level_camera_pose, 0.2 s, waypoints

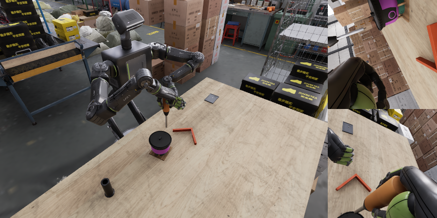R 8 566 707, -1 100 5, 93 -1 36, 27, tips 15 27 124, 24 70 125, 7 66 124, -10 43 56, -22 42 51. L 131 718 881, 84 36 -41, 43 1 90, 0, tips 18 -41 106, 19 -50 107, 7 -45 62, -10 -43 56, -22 -42 51. Base. Camera 884, -1 64 77, 100 1 0
R502642427499600505593499536027t500500500i500500500m500500500r500500500l500500500 L533679470584536459543501590000t500500500i500500500m500500500r500500500l500500500 B500500500

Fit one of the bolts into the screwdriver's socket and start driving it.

R508640435498600505587499550012t502520494i498489497m500493498l501499501 L529681466579529446556502583000t502488492i503511492l501501500
